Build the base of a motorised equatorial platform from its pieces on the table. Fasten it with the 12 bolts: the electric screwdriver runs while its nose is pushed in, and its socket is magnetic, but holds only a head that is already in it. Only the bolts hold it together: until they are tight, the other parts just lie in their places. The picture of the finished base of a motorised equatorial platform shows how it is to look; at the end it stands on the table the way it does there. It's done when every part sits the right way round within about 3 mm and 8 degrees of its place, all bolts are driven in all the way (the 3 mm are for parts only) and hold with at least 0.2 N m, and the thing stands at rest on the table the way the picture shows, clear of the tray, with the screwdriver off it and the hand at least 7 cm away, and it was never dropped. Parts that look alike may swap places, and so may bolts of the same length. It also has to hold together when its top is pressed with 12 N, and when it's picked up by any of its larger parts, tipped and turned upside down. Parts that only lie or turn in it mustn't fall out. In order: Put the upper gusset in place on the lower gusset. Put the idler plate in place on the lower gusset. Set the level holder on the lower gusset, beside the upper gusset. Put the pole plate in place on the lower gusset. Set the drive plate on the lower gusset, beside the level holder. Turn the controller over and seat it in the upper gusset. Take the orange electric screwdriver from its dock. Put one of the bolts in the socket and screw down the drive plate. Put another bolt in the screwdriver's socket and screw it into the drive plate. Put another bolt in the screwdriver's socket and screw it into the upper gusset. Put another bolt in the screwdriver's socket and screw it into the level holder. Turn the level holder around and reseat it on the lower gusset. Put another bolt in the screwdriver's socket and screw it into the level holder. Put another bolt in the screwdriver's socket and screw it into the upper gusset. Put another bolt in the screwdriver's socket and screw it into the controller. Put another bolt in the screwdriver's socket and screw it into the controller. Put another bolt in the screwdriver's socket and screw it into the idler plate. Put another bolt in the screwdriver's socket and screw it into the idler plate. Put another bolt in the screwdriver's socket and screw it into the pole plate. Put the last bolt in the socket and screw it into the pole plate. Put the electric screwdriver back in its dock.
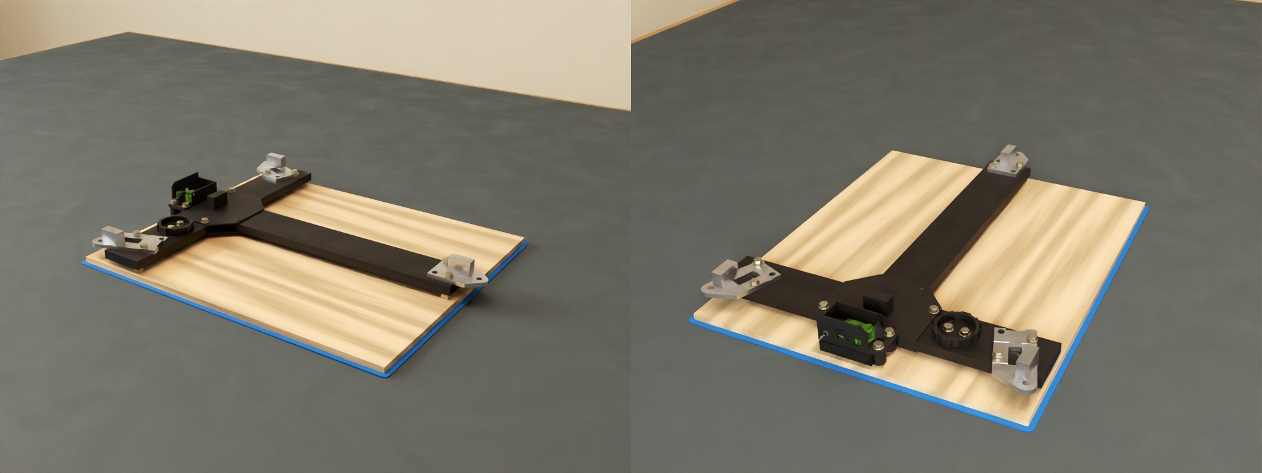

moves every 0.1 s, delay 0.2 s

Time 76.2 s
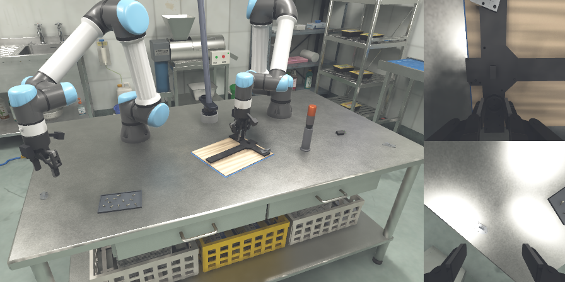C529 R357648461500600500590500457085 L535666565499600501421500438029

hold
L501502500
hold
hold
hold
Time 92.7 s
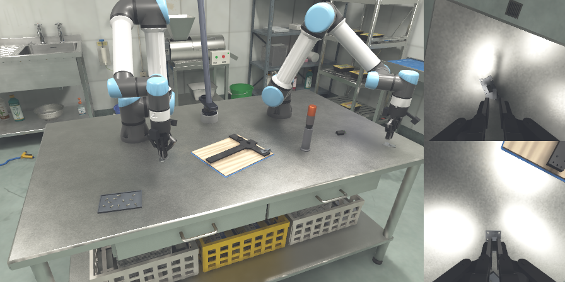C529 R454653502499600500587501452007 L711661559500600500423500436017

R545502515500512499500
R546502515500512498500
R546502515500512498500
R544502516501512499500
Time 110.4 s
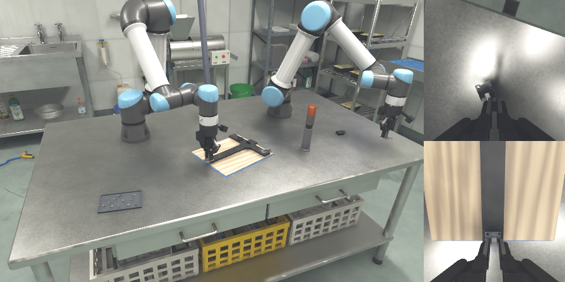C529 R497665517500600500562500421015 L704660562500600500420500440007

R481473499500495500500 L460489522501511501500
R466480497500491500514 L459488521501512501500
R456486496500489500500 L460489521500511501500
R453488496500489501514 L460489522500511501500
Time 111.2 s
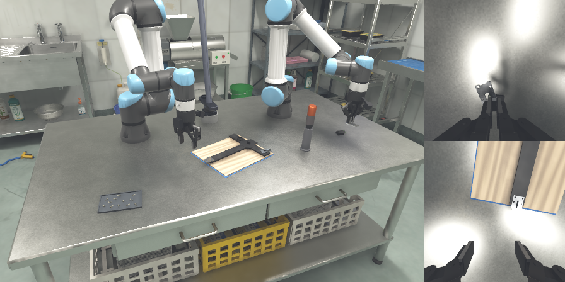C529 R473648515502600500577499436068 L668650580501600500404500471007

R468491500500492501500 L455497506501512501500
R478494500501494501500 L454498499500511501500
R488497500 L454500496500511501500
R495498500 L453503496500512501500
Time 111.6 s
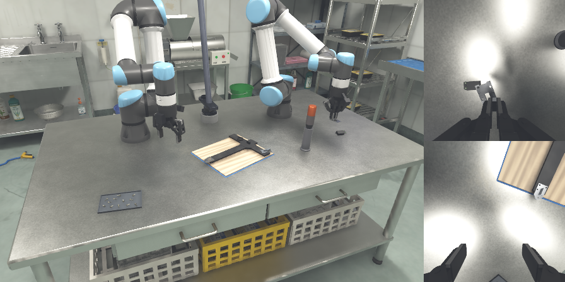C529 R456643515501600499585499448085 L649648585501600500401501489007

R499499500500500501500 L453504497500512501500
R500500500 L452504498500511501500
L451502497500511501500
L451501497500511501500
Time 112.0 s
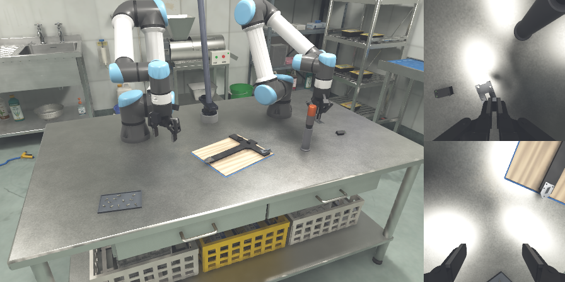C529 R453642515500600500586500450085 L631649584501600500400501505007

L452502497500511501500
L452504497500512501500
L452504497500512501500
L452503498499511501500
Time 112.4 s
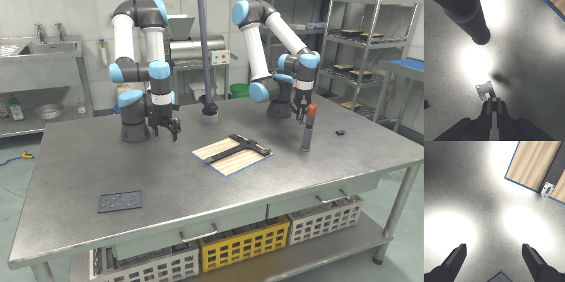C529 R453642515500600500587500450085 L607650583501600501403501524007

L453502497499511501500
L453501496500512502500
L454501496500512502500
L454503496500511501500
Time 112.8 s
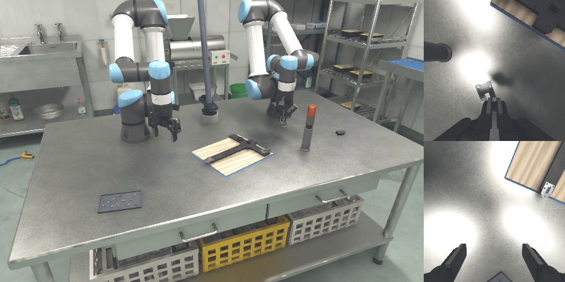C529 R453642515500600500587500450085 L586652582502600500409502541007

L453504495500511501500
L453503495500511502500
L454502495499511502500
L453501495499512502500
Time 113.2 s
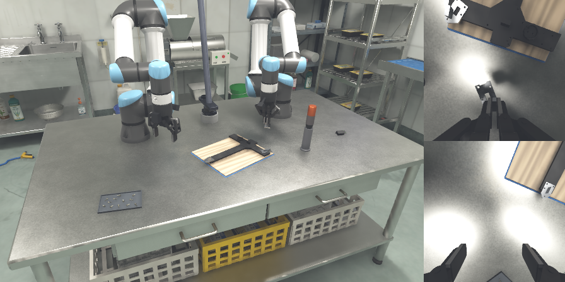C529 R453642515500600500587500450085 L565653581502600501418502557007

L453502496500512501500
L455503497500511501500
L459507498500509502500
L466511498500507502500
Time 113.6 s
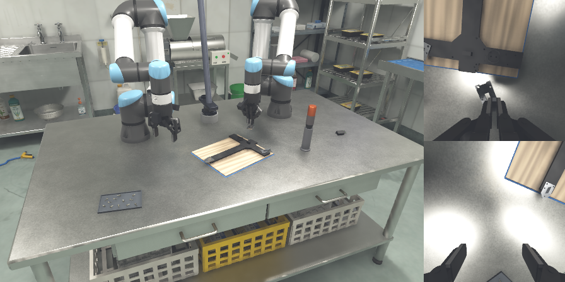C529 R453642515500600500587500450085 L545654579502600500429502570007

L476514498500505501500
L489514499
L497511498
hold
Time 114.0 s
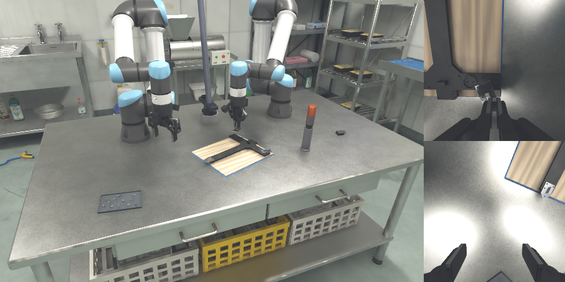C529 R453642515500600500587500450085 L531658579502600500437501578007

L500501500500500501500
hold
hold
hold
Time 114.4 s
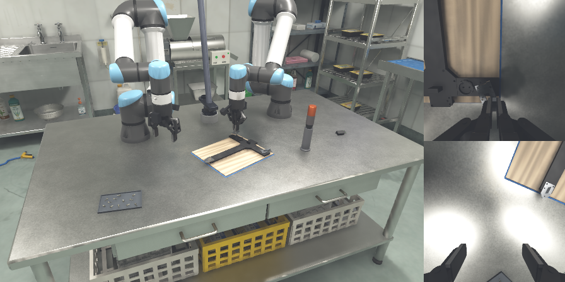C529 R453642515500600500587500450085 L530661579501600500438500578007

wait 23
L500503499
L500507499
L500508500
L500506500499501499500
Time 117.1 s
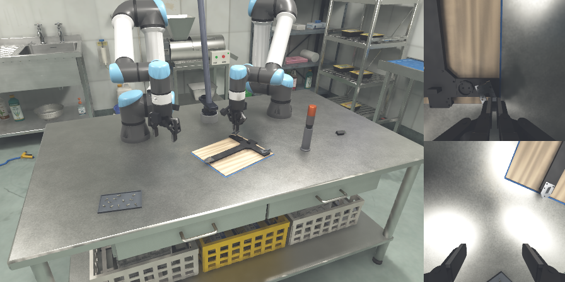C529 R453642515500600500587500450085 L530662578500600500438500578007

L500504500
L500503499500500500500
L499502499
hold
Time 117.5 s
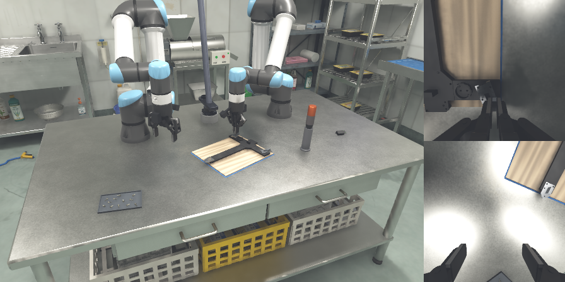C529 R453642515500600500587500450085 L530664578501600499438501579007

L500500500
L501501500
hold
L501501501
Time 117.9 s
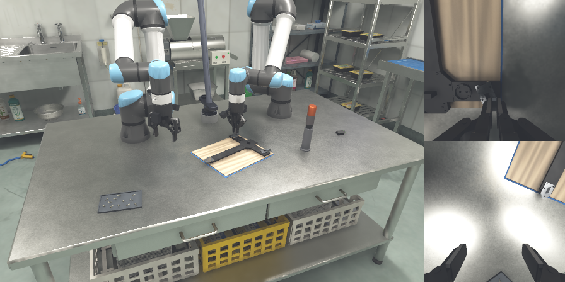C529 R453642515500600500587500450085 L530665578501600500438501579007

L500501501
L499501501
L500501500
L500501500
hold
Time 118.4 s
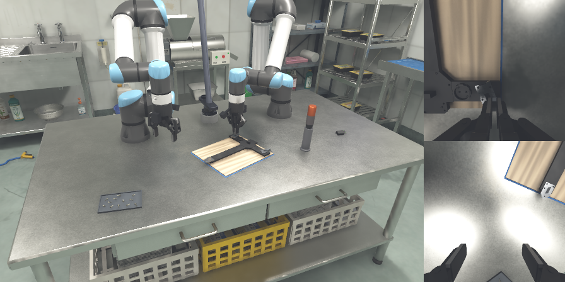C529 R453642515500600500587500450085 L530665578501600500438501578007

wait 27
L500501500500500500515
L500501500500500500508
L500501500
hold
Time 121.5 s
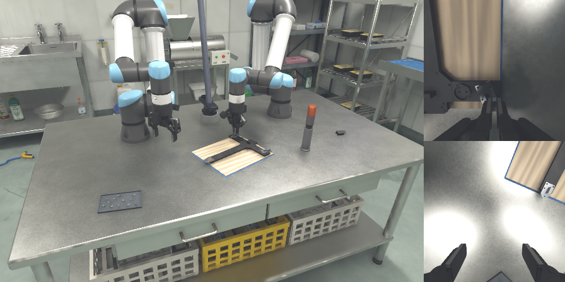C529 R453642515500600500587500450085 L530665578501600500438501578015

hold
hold
L500497500
L499491500
L501483500500499500500
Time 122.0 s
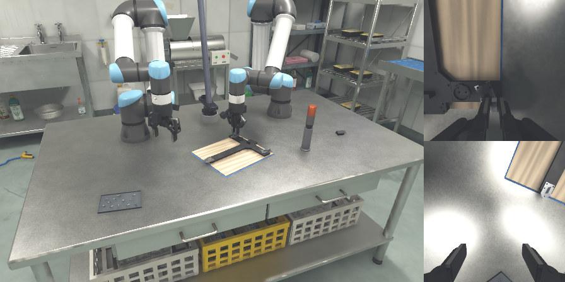C529 R453642515500600500587500450085 L530665578501600500438501578015

L507475500500496500500
L518472500501491499500
L532478500501483498500
L542485501501478498504
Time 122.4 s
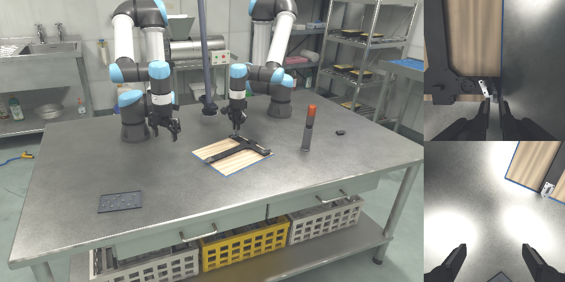C529 R453642515500600500587500450085 L531658578501600499436501577015

L545486503502477498500
L546485503502476497500
L546486504502476497500
L547485504502476497504
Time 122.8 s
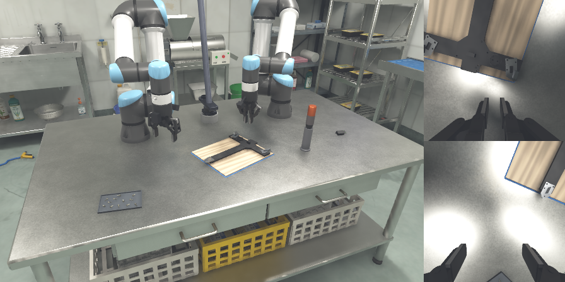C529 R453642515500600500587500450085 L548650579502600501416501555019

L548484504502476497500
L547484503501476497500
L547485503501476496500
L546487503502476496504
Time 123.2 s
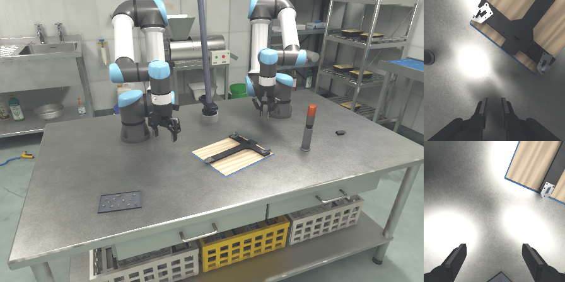C529 R453642515500600500587500450085 L568643580504600504402503522023

L546487503502475497500
L545486503502476497500
L544485501502476497500
L545484500502476497500
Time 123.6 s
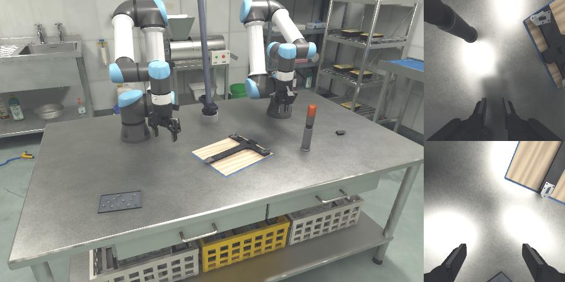C529 R453642515500600500587500450085 L586637581505600507401506489027

L546484500502476497500
L547486500502476497500
L547491502502475497500
L546499504502474497500
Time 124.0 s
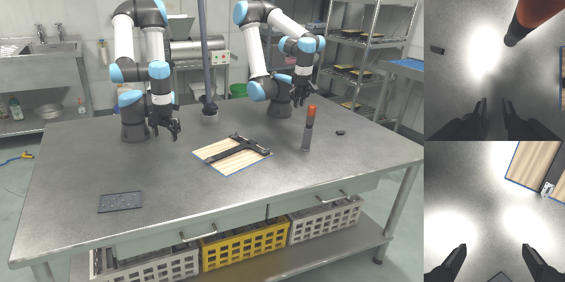C529 R453642515500600500587500450085 L608629582505599511414510451027

L544509505502474497500
L543519504502474497505
L541527502503475497500
L540531501503476497500
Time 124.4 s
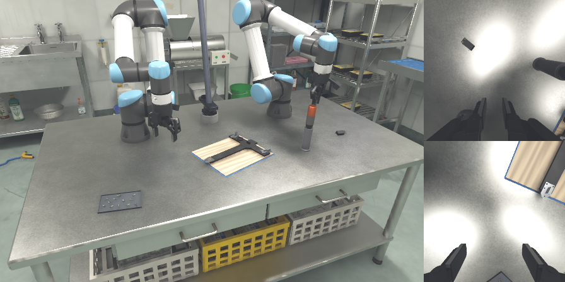C529 R453642515500600500587500450085 L626628583503599515435513425027

L538532502502477497500
L537532503502477497500
L537533502502477496500
L536532501502477496500
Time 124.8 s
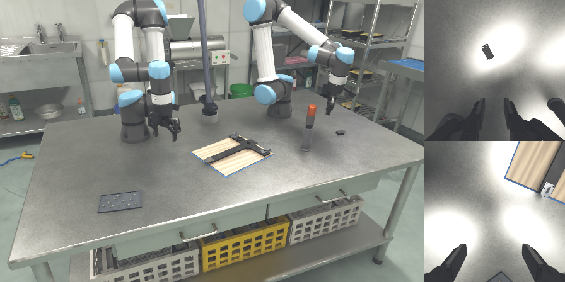C529 R453642515500600500587500450085 L645641584499598520472519406032

L533529502501479497500
L528524501501483498500
L520517501501488498500
L513511500500492498500
